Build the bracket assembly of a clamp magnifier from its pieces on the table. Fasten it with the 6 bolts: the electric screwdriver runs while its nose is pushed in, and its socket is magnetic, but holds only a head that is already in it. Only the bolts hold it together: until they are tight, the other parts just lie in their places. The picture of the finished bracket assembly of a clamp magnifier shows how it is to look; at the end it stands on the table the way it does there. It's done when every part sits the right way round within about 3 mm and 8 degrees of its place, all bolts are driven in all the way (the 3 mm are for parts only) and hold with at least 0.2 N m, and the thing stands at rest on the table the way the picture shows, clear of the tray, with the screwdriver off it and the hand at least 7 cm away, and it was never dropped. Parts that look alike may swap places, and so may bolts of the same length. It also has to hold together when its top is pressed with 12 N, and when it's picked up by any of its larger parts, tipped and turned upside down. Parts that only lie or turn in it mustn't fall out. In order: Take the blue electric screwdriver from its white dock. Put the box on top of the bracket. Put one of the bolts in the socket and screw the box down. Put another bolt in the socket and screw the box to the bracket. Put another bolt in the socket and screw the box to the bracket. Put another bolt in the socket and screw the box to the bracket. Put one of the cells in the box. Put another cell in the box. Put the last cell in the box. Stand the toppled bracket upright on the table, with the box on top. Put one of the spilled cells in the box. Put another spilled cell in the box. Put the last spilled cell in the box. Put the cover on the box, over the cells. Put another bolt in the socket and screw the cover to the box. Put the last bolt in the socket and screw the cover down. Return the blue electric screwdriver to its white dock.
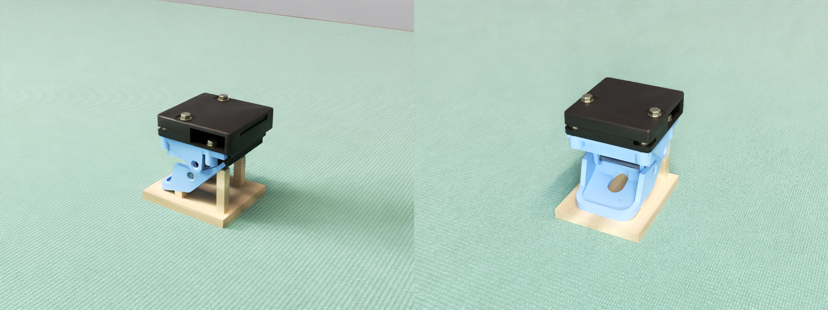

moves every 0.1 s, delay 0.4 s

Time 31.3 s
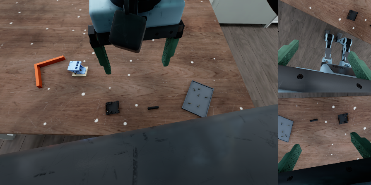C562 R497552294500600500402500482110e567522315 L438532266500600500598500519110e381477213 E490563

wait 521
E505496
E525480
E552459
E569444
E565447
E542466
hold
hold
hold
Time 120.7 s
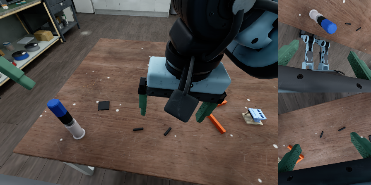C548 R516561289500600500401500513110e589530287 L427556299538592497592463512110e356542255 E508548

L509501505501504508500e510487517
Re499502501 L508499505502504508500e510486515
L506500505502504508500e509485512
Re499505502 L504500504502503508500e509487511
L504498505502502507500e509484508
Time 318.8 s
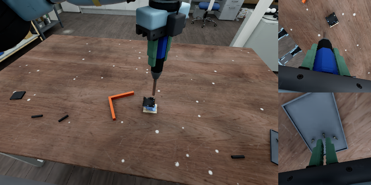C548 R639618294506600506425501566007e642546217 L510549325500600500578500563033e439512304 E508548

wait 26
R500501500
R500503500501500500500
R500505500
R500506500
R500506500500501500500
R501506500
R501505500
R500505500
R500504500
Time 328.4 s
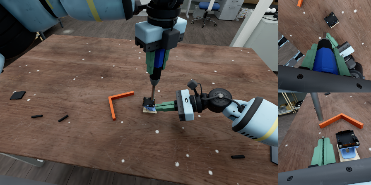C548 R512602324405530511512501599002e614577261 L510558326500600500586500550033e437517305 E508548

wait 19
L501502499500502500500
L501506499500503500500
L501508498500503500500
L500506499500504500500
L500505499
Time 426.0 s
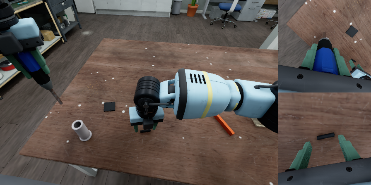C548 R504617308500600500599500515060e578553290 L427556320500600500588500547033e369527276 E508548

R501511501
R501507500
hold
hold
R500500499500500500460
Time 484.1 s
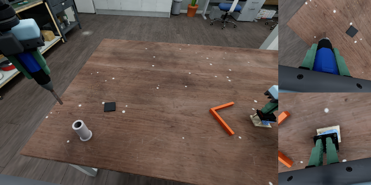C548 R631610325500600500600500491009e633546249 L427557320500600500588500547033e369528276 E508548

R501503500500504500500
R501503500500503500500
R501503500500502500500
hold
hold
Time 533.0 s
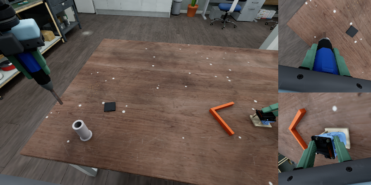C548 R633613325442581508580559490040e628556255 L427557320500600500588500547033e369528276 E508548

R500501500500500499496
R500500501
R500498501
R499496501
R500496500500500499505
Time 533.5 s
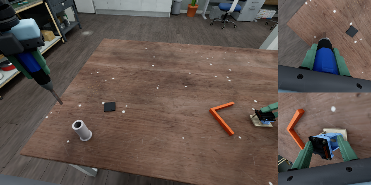C548 R633614325443582507581557490054e628556254 L427557320500600500588500547033e369528276 E508548

hold
hold
hold
hold
hold
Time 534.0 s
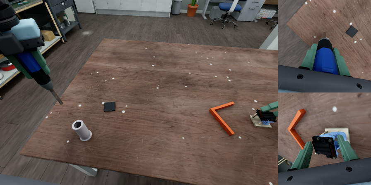C548 R633613325444582508582557490055e629555254 L427557320500600500588500547033e369528276 E508548

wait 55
R500500500501501500500
R499500500502502500500
R499500500504503500500
R499500501507504500500
R499501502508505499500
R499501502507505499500
R499501501505503500500
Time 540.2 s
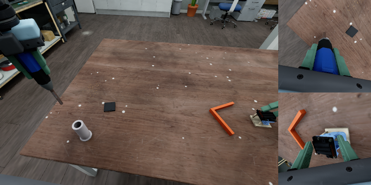C548 R633613325444582510582557489055e631555250 L427557320500600500588500547033e369528276 E508548

hold
R500501500
hold
R500500500
hold
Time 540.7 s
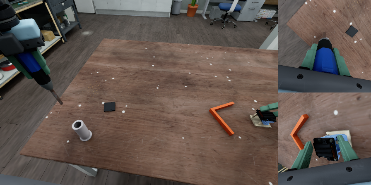C548 R632613326446581523581557490055e635556242 L427557320500600500588500547033e369528276 E508548

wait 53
R500501500
hold
R500502500
R501503500
hold
R500502500
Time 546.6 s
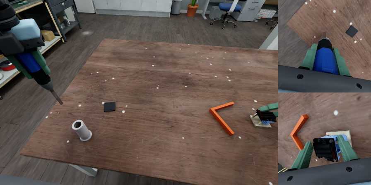C548 R632614326446581523581557490055e634556242 L427557320500600500588500547033e369528276 E508548

R499503500
R500503500
hold
hold
R500503500
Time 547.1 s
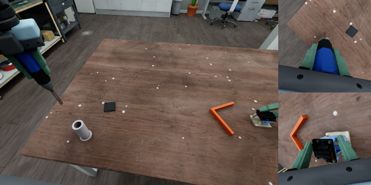C548 R632614326446581524581558490056e634556243 L427557320500600500588500547033e369528276 E508548

hold
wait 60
R500503499500500499496
hold
R501504499500500499495
hold
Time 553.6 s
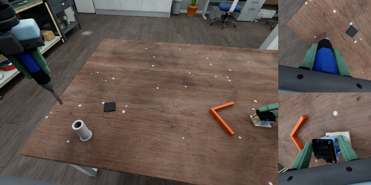C548 R632614326445580524581558490056e634557243 L427557320500600500588500547033e369528276 E508548

R501505499499500499500
R501505499499500499496e501497500
hold
R501505499499500498506
hold
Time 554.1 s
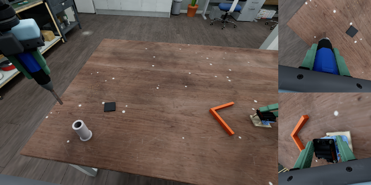C548 R632614326445580524581558491049e634557243 L427557320500600500588500547033e369528276 E508548

hold
hold
hold
hold
hold
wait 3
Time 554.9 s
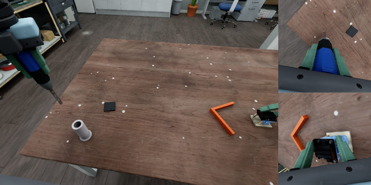C548 R632613326445580524581558490048e635555243 L427556320500600500588500547033e369527276 E508548

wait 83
R502505499500499499515
R502505499500499499504
hold
R501501500
hold
R500502501
R501503501
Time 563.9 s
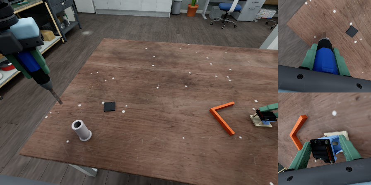C548 R632614326445580524581558491064e634555243 L427556320500600500588500547033e369527276 E508548

hold
R502504501
hold
R502504502
hold
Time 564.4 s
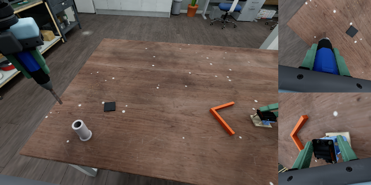C548 R632614326445580524581558491053e634555244 L427556320500600500588500547033e369527276 E508548

R502504501500501498500
hold
hold
hold
hold
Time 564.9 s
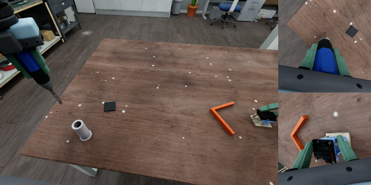C548 R632614327445580524581558491053e634555244 L427556320500600500588500547033e369527276 E508548

hold
hold
hold
hold
hold
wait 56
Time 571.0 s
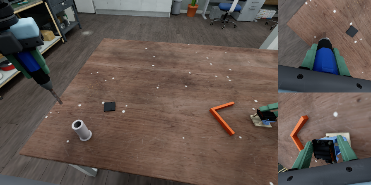C548 R632614327445580524581558491053e634555244 L427556320500600500588500547033e369527276 E508548

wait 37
R501503500
R501502500499501499505
R501501500
R501498499500500499500
R503495498
R505491497
R507487496
R508484497
R506482498
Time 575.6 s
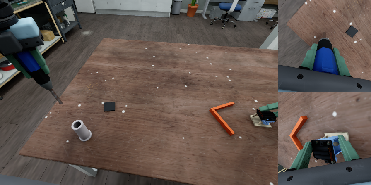C548 R633614326446581524581557490058e635555243 L427556320500600500588500547033e369527276 E508548

R502483498499494499500
R498488497498482496500
R495493497498471492500
R493497497498465490500
R493499497498462489500
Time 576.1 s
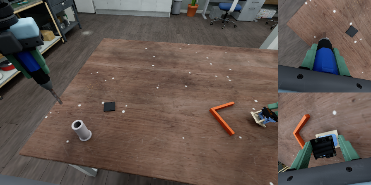C548 R636606325446581523582557491058e635551243 L427556320500600500588500547033e369527276 E508548

R493500497500461488500
R494500498502461489500
R494500498503461489500
R495500500505461490500
R495500501506461491500
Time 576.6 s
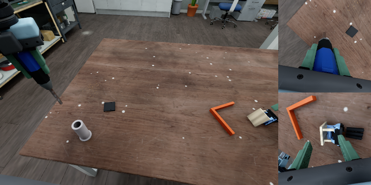C548 R633603323457590491581543539058e627548258 L427556320500600500588500547033e369527276 E508548

R495501501507463492500e506493493
R496503502508467494500
R497507501506476496496
R498512501502489498500
R500513501
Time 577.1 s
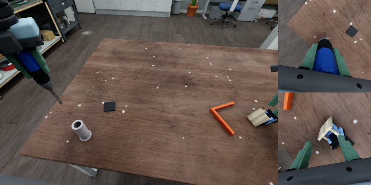C548 R630603323488597478538525589058e627545258 L427556320500600500588500547033e369527276 E508548

R500511500500500501500
R500506499
hold
R500500500
hold
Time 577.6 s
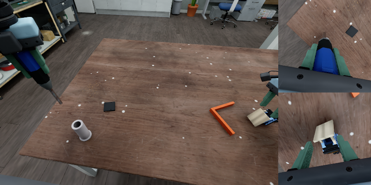C548 R629607323499598482512518598054e628546256 L427556320500600500588500547033e369527276 E508548

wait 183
R500497500
R500493500
R500488500
R499485500501500500523
R493484501504500503500
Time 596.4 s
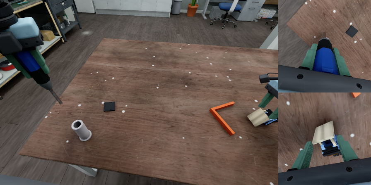C548 R629608323498598482512518598054e628546256 L427556320500600500588500547033e369527276 E508548

R483486504508499507500
R466492509512498514500
R451499511514497521500
R447502510510496524500
R447501509505496525500e497510503
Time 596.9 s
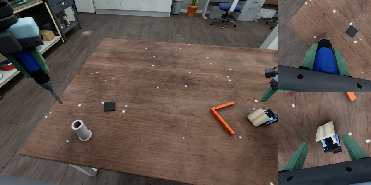C548 R625601324493599489511512599077e630544253 L427556320500600500588500547033e369527276 E508548

R447500508502495526500
R447499508500495526500
R448499507500495526500
R449496506500495525500
R450496505499495524500
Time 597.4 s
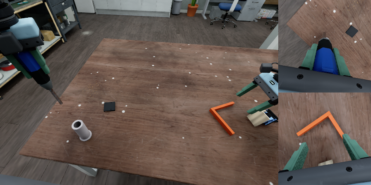C548 R597601329452588501502500600077e630550252 L427556320500600500588500547033e369527276 E508548

R454497505499495523500
R466499504499497517500
R478499503499498511500
R490499501
R497500500
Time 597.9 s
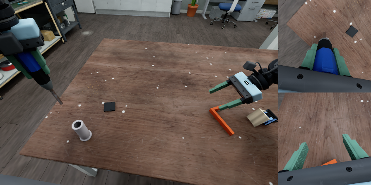C548 R570599333418558493492500600077e623561260 L427556320500600500588500547033e369528276 E508548

hold
hold
hold
B500498500
B500495500
B500490500
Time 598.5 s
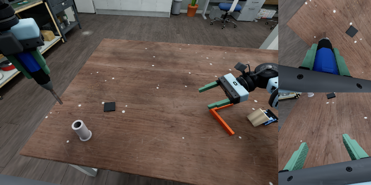C548 R564599333413549491490500600077e620564262 L427556320500600500588500547033e369528276 E508548

B500486500
B500482500
B501479500
B501475500
B500472500
B500469501
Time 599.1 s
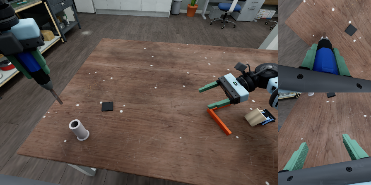C548 R564599333413549492490500600077e621564262 L427557320500600500588500547033e370528276 E508548

B500467501
B501466500
B501464500
B501463500
B500462500
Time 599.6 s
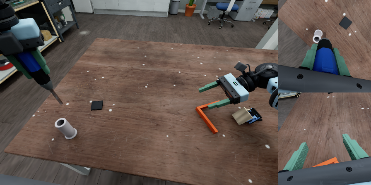C548 R564599333414549492490500600077e622564262 L427556320500600500588500547033e371528276 E508548

B500462500
B500463501
B501464501
B501465500
B501467500
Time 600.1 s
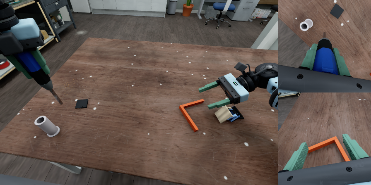C548 R564599333413549492490500600077e622564262 L427556320500600500588500547033e371528276 E508548

B500469500
B500471500
B500474500
B500478500
B500482500
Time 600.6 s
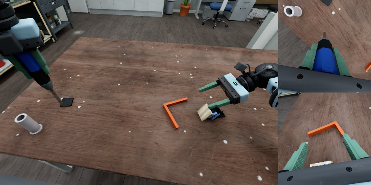C548 R564599333413549492490500600077e621564262 L427556320500600500588500547033e370527276 E508548

B501485500
B501489500
B500493500
hold
hold
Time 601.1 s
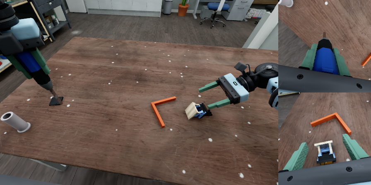C548 R564599333413549492490500600077e620564262 L427556320500600500588500548033e370528276 E508548

hold
hold
hold
hold
hold
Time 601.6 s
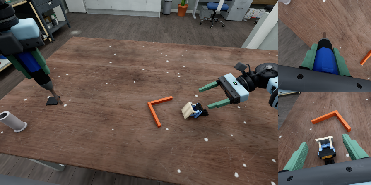C548 R564599333413549492490500600077e620564262 L427556320500600500588500547033e369528276 E508548

hold
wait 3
R501507499
R502517497
R502524495
R502525495
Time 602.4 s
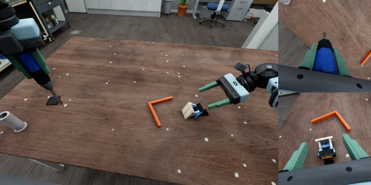C548 R564599333413549492490500600077e620564262 L427556320500600500588500547033e369528276 E508548

R501518497
hold
hold
hold
hold
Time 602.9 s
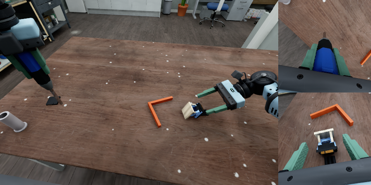C548 R565610332413549491490500600077e619569261 L427556320500600500588500547033e369528276 E508548

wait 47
R499500500
R496502500
R492504499
R486507499500500501500
R482509499
R482509499
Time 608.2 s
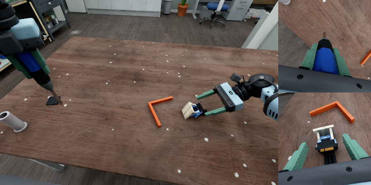C548 R565610332413549492490500600077e619569261 L427556320500600500588500547033e369528276 E508548

R485508498
R490506499
R495504499
R498502500
hold
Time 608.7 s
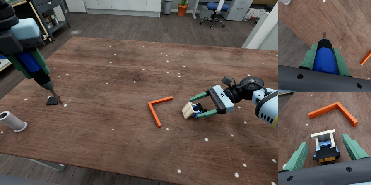C548 R557614331413549491490500600077e617572261 L427556320500600500588500547033e369528276 E508548

R500499500500500500460
R500499500500500500460
R500500500500500500460
R500500500500500500460
R500500500500500500490
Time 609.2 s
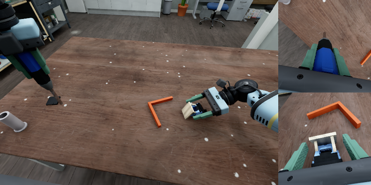C548 R554616331413549491490500600077e616573261 L427556320500600500588500547033e369528276 E508548

R500500500500500500490
R500500500500500500490
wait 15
R500499500
R500497500
R500493500
R501488500
R504487498501501495500
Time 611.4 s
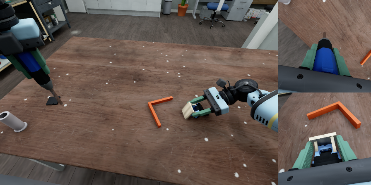C548 R554615331413549491490500600052e616573262 L427556320500600500588500547033e369528276 E508548

R509489495501502486500
R514493492501503479500
R517496491502503475500e517470492
R517498490502503474500
R517498491501503474500
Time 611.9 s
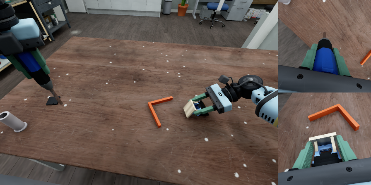C548 R556610330418557493492500600052e620568260 L427556320500600500588500547033e369528276 E508548

R517500491500503473500
R517501491500503473500
R517502491500503474500
R517503491499503474500
R517504491499503473500
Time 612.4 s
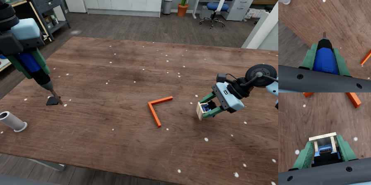C548 R565609325454589499498500600052e626554257 L427557320500600500588500547033e369528276 E508548

R516504491499503473500
R516505491499504473500
R517506491498504474500e486492517
R518506491498503474500
R518506491497503473500
